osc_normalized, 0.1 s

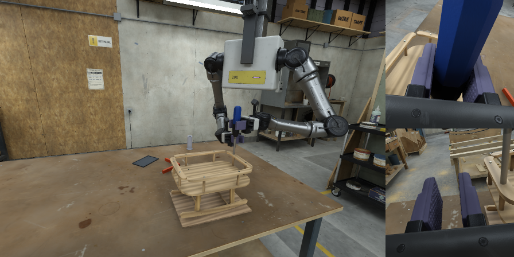R 266 49 234, 59 79 17, 80 -60 1, 22. L 385 58 336, 88 -47 -1, -47 -88 0, 32. Base. Camera 1154 319 519, -82 -51 -25, -54 84 3

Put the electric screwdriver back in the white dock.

[0.000, 0.000, 0.000, 0.000, 0.000, 0.000, 0.52, -0.001, 0.002, 0.050, 0.003, 0.002, 0.015, 0.58, 0.000, 0.000, 0.000]
